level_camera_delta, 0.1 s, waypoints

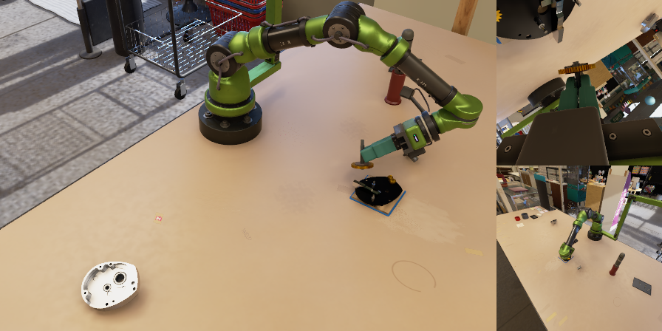R 267 738 870, -86 50 -4, -22 -44 -87, 7. Camera 841, 0 66 75, 100 0 0

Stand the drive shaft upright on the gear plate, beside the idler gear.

R533508487531448514493
